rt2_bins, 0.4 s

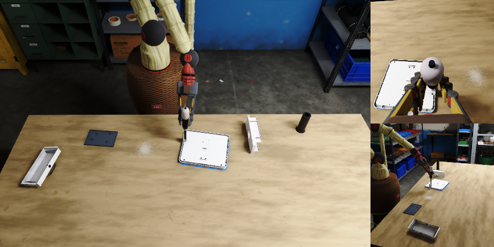R 498 169 921, 63 -6 -77, -7 -100 2, 29. Base. Camera 1373 171 1893, -66 0 -75, 0 100 0

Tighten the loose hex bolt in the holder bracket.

0 128 128 127 128 128 128 255 128 128 128
